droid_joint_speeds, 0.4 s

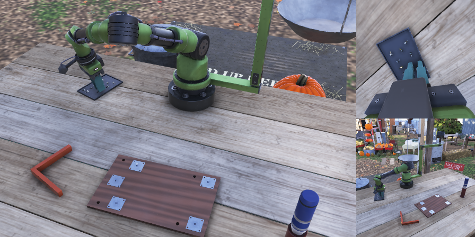R joints 15 61 -75 116 33 77 71, 86 -331 786, -18 10 -98, 50 87 0, 13. Camera 966 331 1502, -72 -29 -64, -36 93 -1

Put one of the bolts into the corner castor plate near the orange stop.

[0.02, 0.03, 0.04, 0.01, 0.06, -0.04, -0.01, 0.86]
